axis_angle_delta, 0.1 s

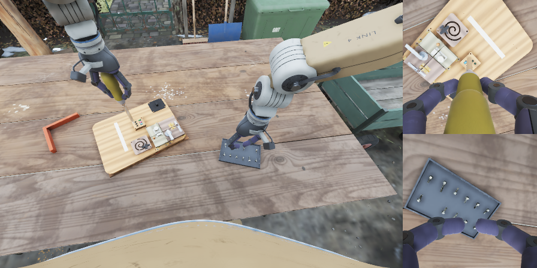R 365 -131 76, -4 11 -99, -31 94 12, 11, tips 0 -14 129, 0 14 130. L 472 253 208, 0 1 -100, 18 98 1, 22, tips 0 19 146, 0 -19 146. Base. Head 0 57. Camera 94 1 575, 54 0 -84, 0 -100 0

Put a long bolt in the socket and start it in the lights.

right position: 0.0 0.0 -0.4; gripper: 1.1; thumb: 0.0 0.1 0.0; index: 0.0 -0.1 0.0
left position: 0.0 0.1 -0.2; gripper: 0.7; thumb: 0.0 -3.1 -1.7; index: 0.0 4.2 -2.6
